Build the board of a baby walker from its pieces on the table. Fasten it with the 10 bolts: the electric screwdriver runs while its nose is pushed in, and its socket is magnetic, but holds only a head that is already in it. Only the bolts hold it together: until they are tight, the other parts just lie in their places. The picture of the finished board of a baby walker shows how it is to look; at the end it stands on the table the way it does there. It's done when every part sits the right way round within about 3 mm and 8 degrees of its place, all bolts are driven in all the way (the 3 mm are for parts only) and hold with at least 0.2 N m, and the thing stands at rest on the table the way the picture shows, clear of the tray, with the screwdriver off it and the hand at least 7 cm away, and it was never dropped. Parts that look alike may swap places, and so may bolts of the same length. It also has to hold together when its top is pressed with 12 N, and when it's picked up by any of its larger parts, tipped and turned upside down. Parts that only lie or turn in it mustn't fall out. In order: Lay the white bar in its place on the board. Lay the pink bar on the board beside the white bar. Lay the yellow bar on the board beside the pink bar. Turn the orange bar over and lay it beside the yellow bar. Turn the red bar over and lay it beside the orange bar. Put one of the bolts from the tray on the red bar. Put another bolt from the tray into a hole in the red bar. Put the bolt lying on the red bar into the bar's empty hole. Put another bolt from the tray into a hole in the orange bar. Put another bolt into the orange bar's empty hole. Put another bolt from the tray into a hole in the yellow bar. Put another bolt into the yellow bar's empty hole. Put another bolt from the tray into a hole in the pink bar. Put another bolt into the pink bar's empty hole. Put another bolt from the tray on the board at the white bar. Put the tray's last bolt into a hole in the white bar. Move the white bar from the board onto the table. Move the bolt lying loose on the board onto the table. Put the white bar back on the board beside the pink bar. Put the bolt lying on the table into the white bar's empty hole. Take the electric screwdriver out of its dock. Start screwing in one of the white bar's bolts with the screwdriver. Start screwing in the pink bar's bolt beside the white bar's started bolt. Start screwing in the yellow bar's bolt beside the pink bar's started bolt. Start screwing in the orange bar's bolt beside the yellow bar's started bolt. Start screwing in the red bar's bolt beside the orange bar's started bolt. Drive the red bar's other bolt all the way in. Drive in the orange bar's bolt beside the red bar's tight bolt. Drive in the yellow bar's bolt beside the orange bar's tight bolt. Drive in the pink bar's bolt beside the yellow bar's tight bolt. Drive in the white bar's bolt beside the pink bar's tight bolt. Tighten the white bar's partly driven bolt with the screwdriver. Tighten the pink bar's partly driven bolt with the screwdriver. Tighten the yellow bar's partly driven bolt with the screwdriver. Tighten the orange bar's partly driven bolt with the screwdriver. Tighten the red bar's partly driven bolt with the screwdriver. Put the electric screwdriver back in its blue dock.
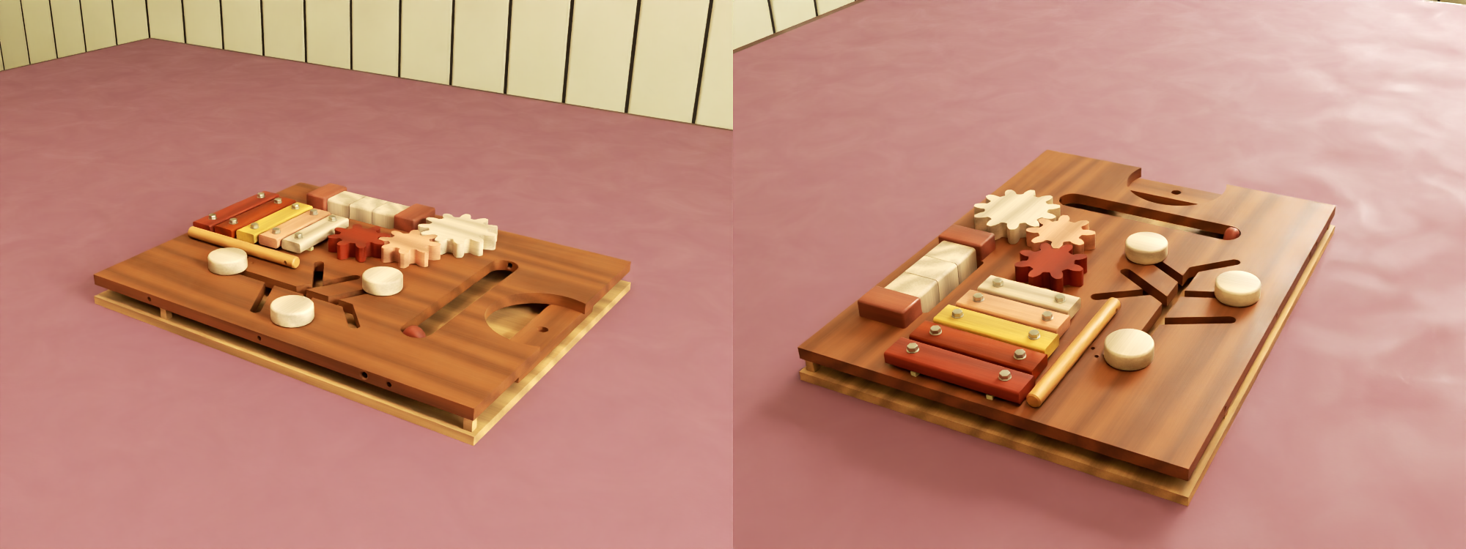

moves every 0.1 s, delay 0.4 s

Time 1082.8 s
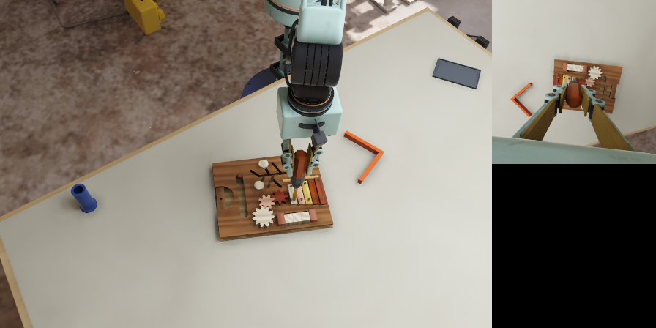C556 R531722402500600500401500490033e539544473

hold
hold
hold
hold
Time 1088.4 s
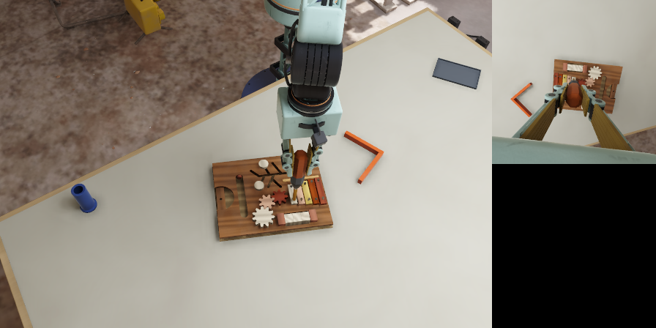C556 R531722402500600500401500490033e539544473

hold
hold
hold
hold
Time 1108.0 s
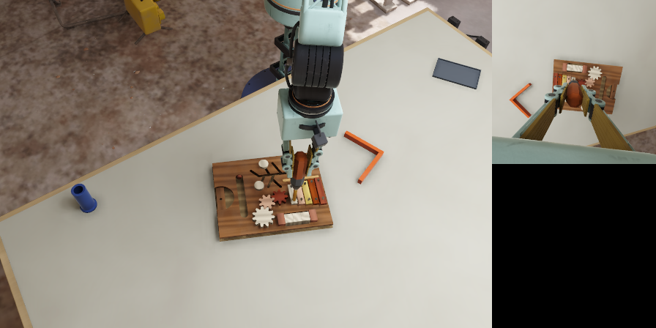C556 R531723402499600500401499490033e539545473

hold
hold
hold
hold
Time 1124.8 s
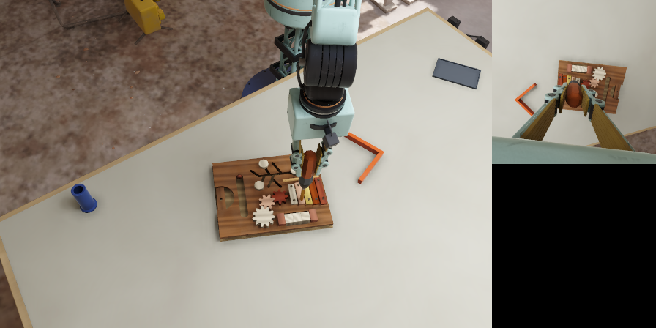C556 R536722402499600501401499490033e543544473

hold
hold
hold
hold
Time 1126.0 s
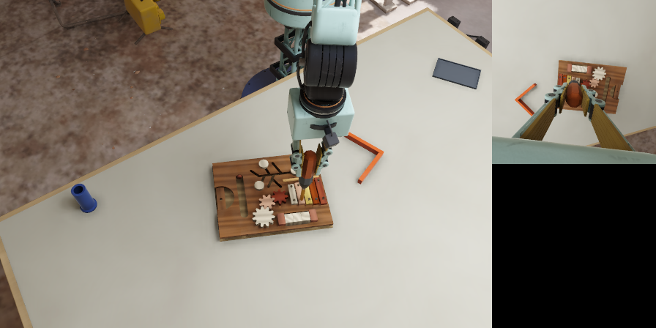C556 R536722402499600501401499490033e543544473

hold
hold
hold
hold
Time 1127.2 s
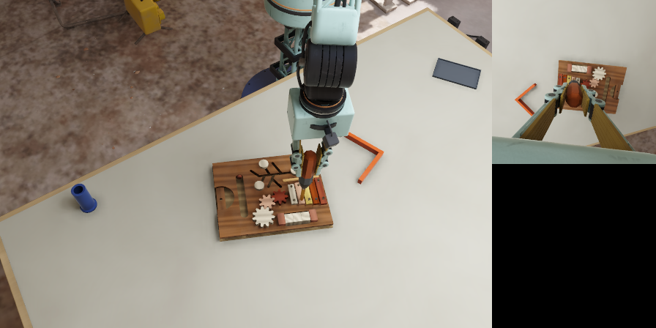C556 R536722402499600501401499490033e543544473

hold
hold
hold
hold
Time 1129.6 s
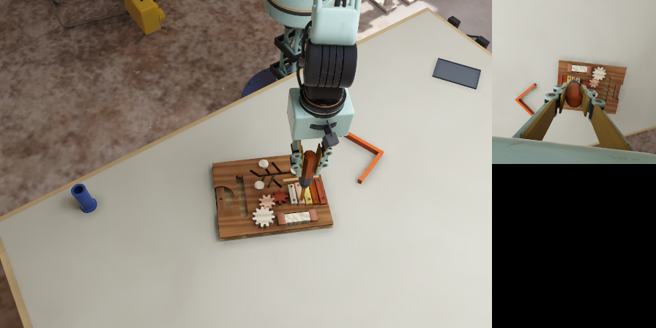C556 R536722402499600501401499490033e543544473

hold
hold
hold
hold
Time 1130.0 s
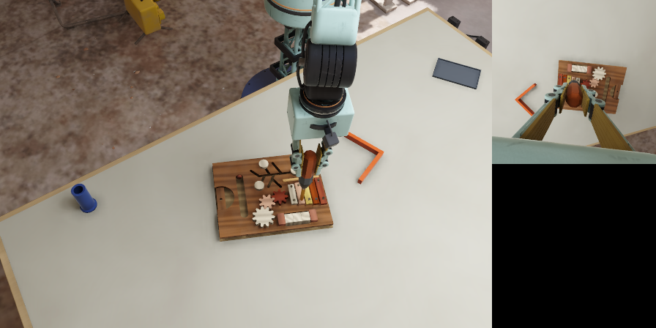C556 R536722402499600501401499490033e543544473

hold
hold
hold
hold
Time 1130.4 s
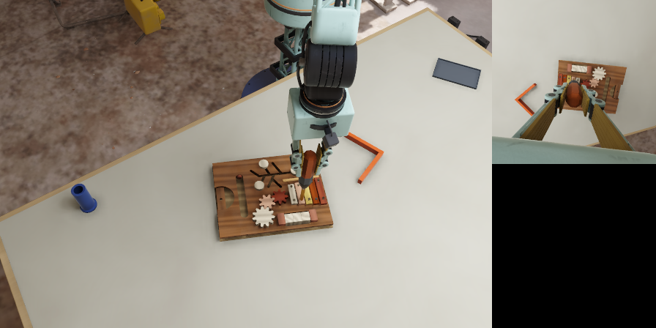C556 R536722402499600501401499490033e543544473

hold
hold
hold
hold
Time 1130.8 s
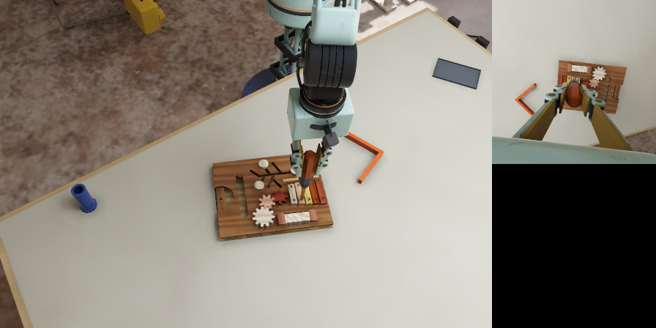C556 R536722402499600501401499490033e543544473

hold
hold
hold
hold
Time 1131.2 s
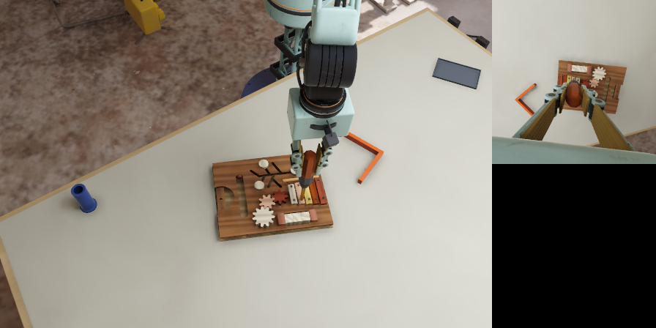C556 R536722402499600501401499490033e543544473

hold
hold
hold
hold
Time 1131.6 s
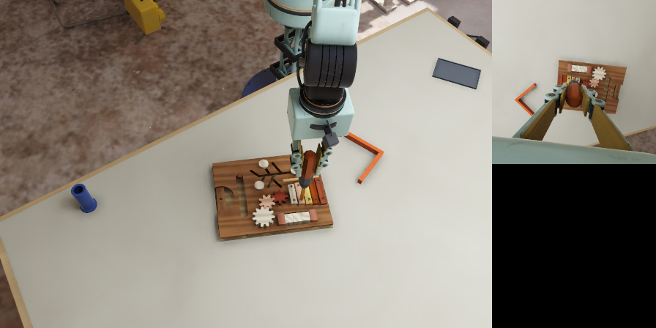C556 R536722402499600501401499490033e543544473

hold
hold
hold
hold
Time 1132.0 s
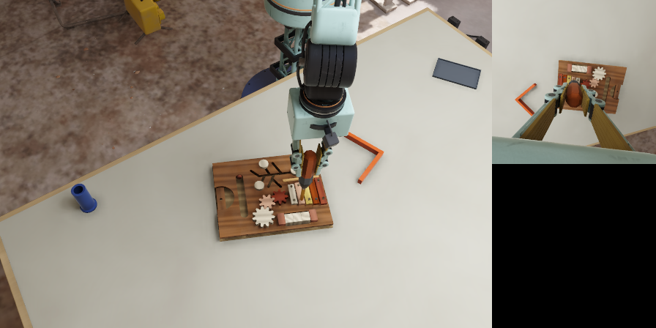C556 R536722402499600501401499490033e543544473

hold
hold
hold
hold
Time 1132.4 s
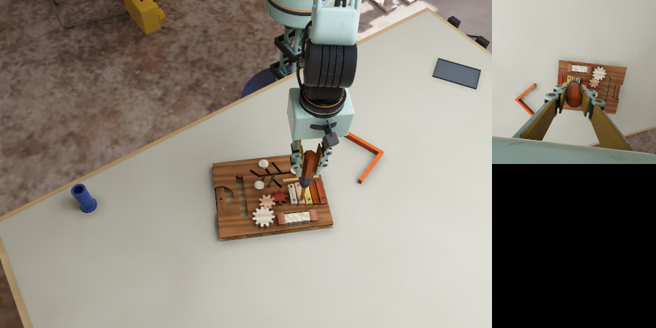C556 R536722402499600501401499490033e543544473

hold
hold
hold
hold
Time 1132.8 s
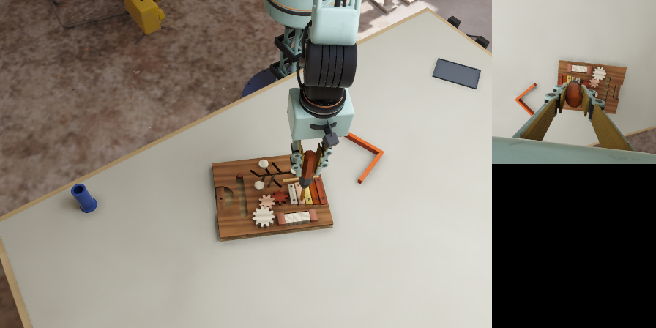C556 R536722402499600501401499490033e543544473

hold
hold
hold
hold
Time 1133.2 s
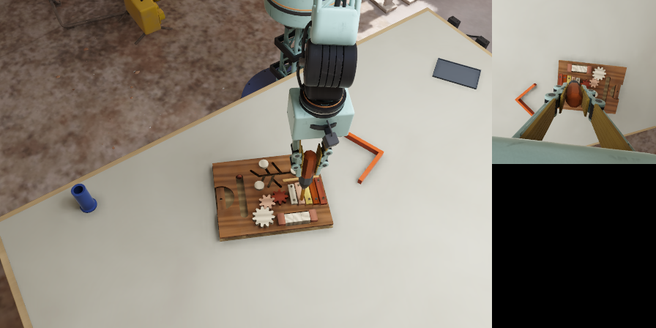C556 R536722402499600501401499490033e543544473

hold
hold
hold
hold
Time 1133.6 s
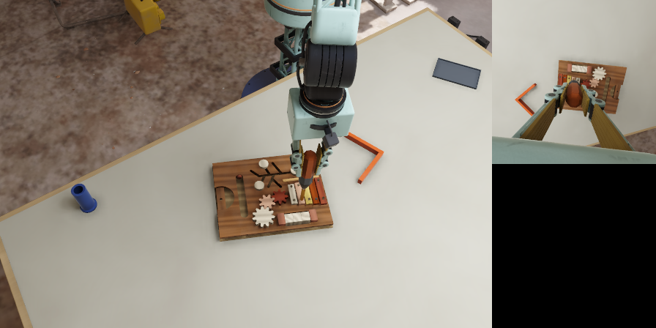C556 R536722402499600501401499490033e543544473

hold
hold
hold
hold
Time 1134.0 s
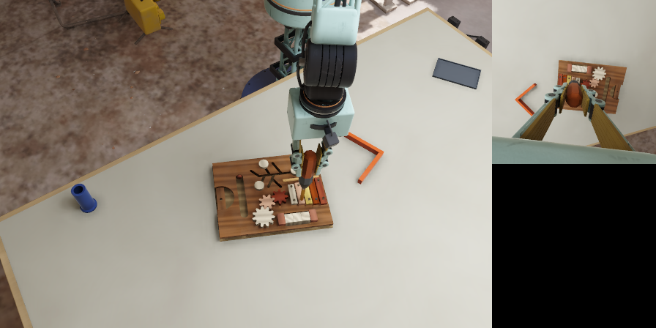C556 R536722402499600501401499490033e543544473

hold
hold
hold
hold
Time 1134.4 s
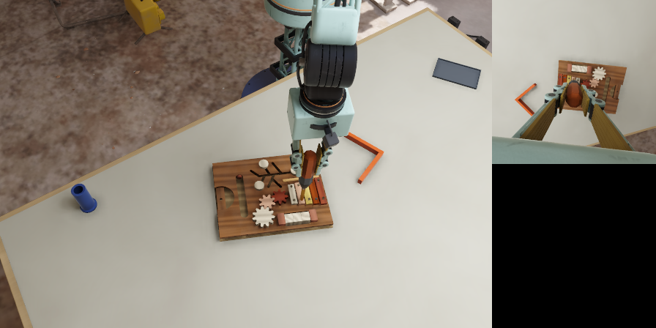C556 R536722402499600501401499490033e543544473

hold
hold
hold
hold
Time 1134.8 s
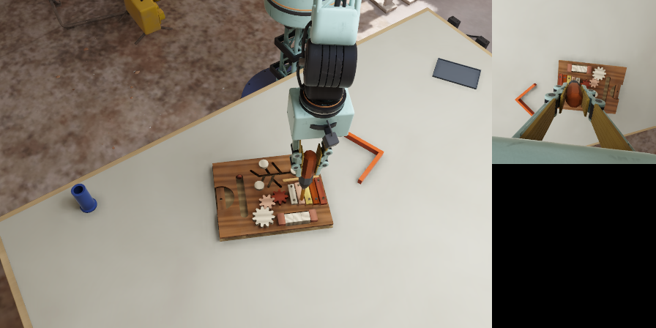C556 R536722402499600501401499490033e543544473

hold
hold
hold
hold
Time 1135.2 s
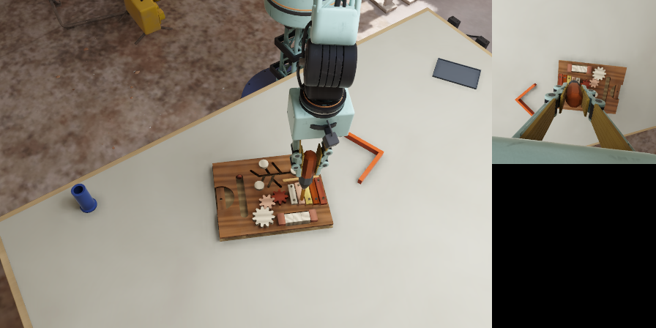C556 R536722402499600501401499490033e543544473

hold
hold
hold
hold
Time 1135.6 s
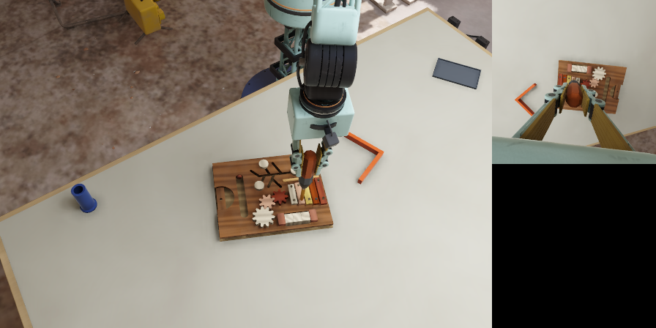C556 R536722402499600501401499490033e543544473

hold
hold
hold
hold
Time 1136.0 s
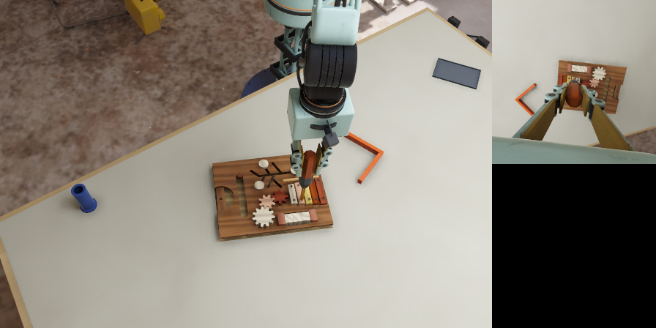C556 R536722402499600501401499490033e543544473

hold
hold
hold
hold
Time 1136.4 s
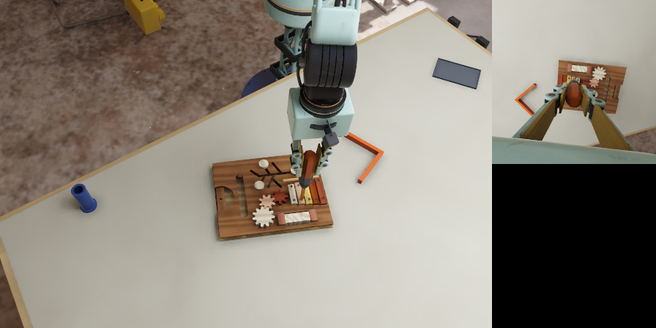C556 R536722402499600501401499490033e543544473

hold
hold
hold
hold
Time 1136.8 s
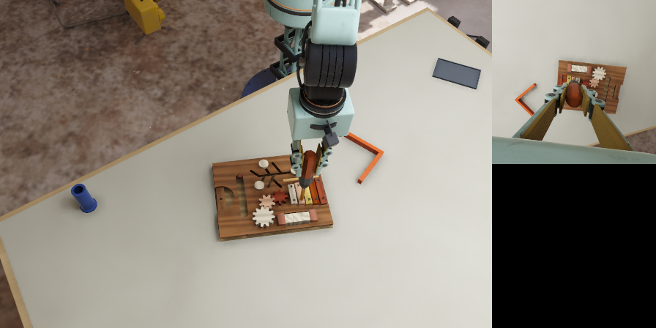C556 R536722402499600501401499490033e543544473

hold
hold
hold
hold
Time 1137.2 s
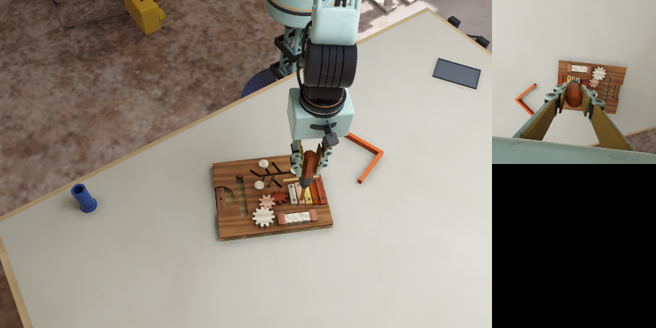C556 R536722402499600501401499490033e543544473

hold
hold
hold
hold
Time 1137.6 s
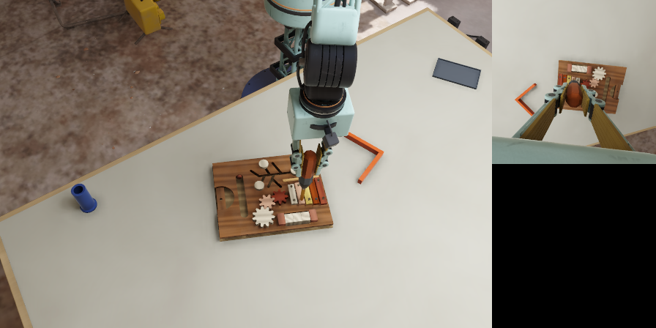C556 R536722402499600501401499490033e543544473

hold
R501499500500500501500
hold
hold
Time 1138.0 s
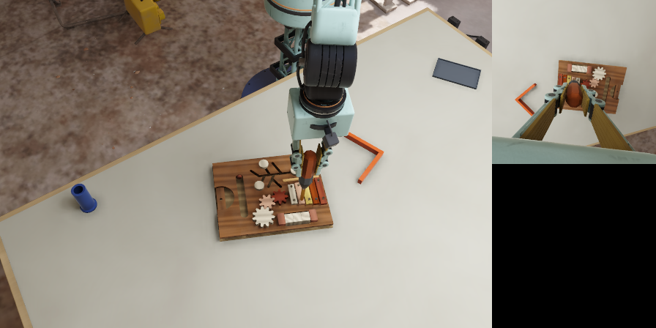C556 R536722402499600501401499490033e543544473

hold
R500500500
hold
hold
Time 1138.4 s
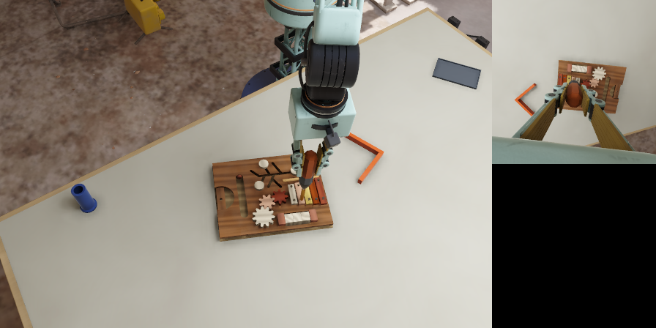C556 R537722402498600501401498490033e543544473

hold
hold
hold
R500499500
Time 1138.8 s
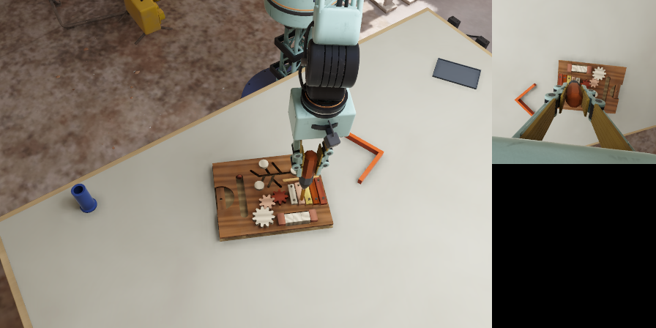C556 R537722402498600501401498490033e543544473

hold
hold
hold
hold
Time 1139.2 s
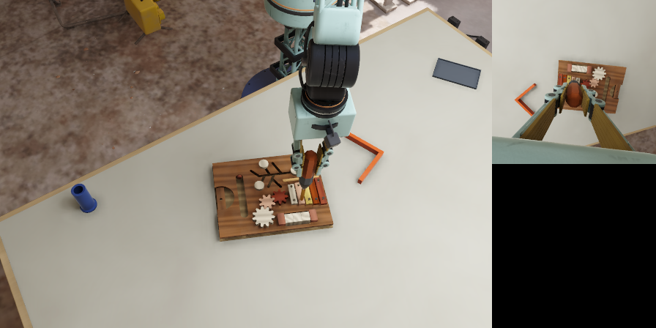C556 R537722402498600501401498490033e543544473

hold
hold
hold
hold
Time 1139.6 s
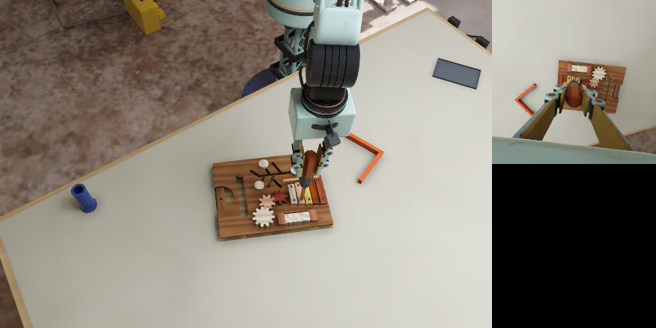C556 R537722402498600501401498490033e543544473

hold
hold
hold
hold
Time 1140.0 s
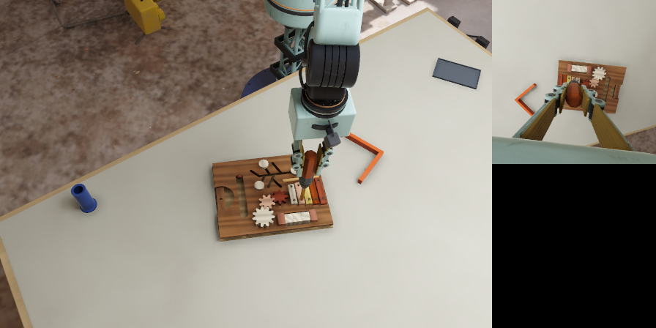C556 R537722402498600501401498490033e543544473

hold
hold
hold
hold
hold
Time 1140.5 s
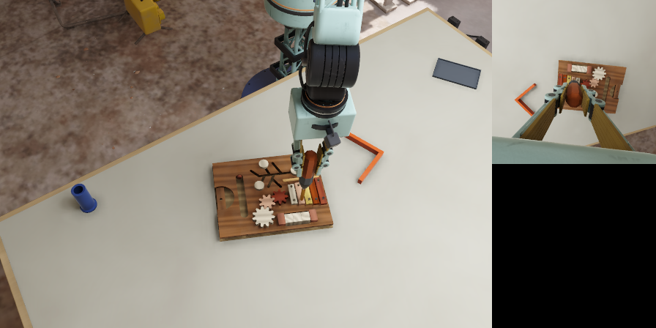C556 R537722402498600501401498490033e543544473

hold
hold
hold
hold
hold
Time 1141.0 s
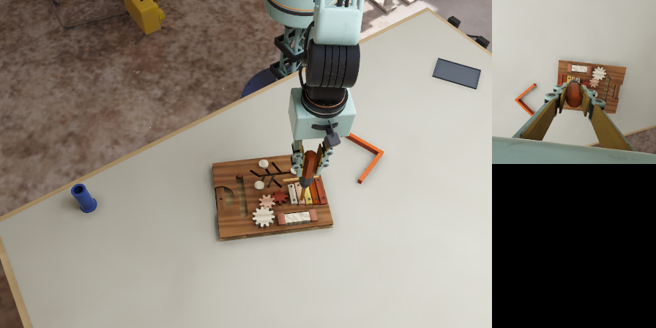C556 R537722402498600501401498490033e543544473

hold
hold
hold
hold
hold
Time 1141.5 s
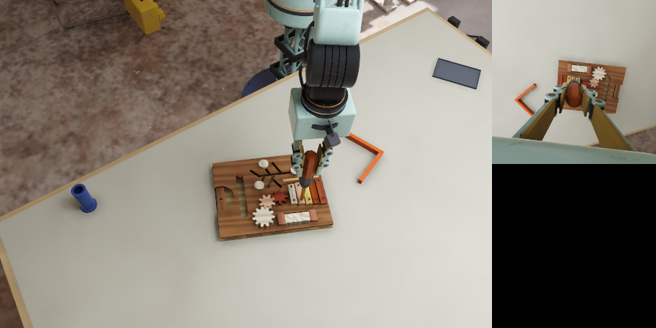C556 R537722402498600501401498490033e543544473

hold
hold
hold
hold
hold
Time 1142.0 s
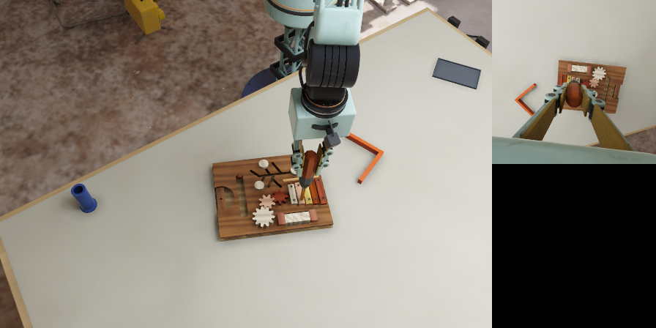C556 R537722402498600501401498490033e543544473

hold
hold
hold
hold
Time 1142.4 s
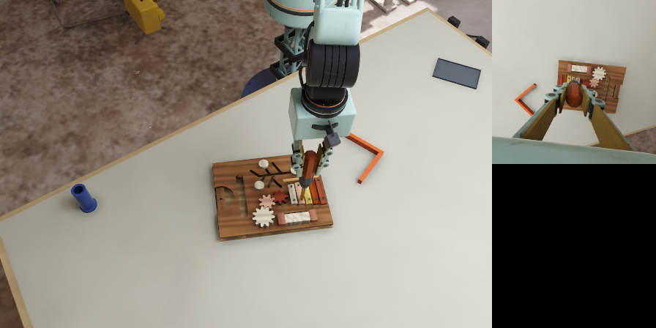C556 R537722402498600501401498490033e543544473

hold
hold
hold
hold
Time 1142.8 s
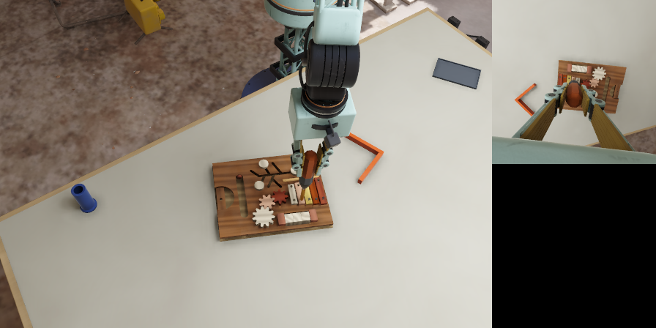C556 R537722402498600501401498490033e543544473

hold
hold
hold
hold
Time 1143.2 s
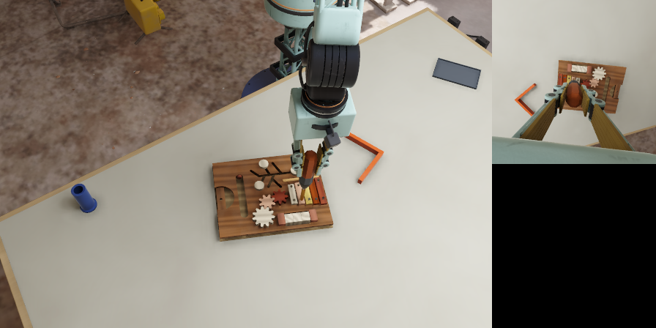C556 R537722402498600501401498490033e543544473

hold
hold
hold
hold
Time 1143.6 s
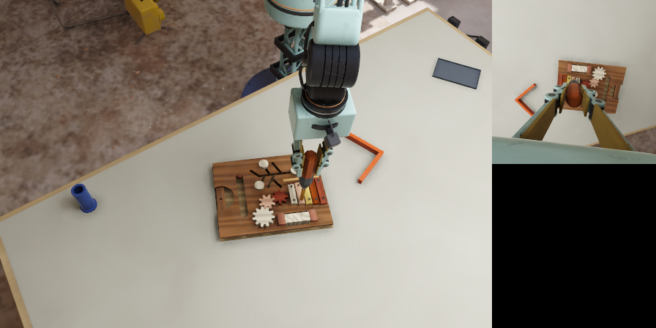C556 R537722402498600501401498490033e543544473

hold
hold
hold
hold
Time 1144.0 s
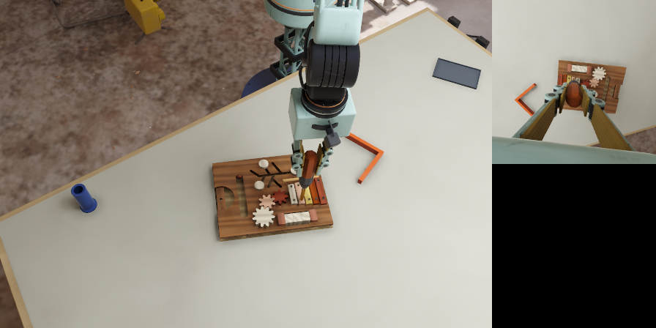C556 R537722402498600501401498490033e543544473

hold
hold
hold
hold
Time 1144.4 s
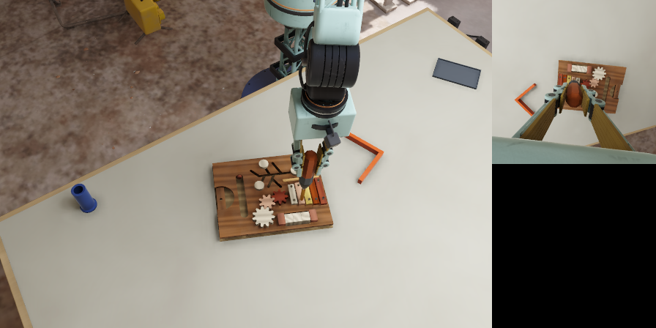C556 R537722402498600501401498490033e543544473

hold
hold
hold
hold
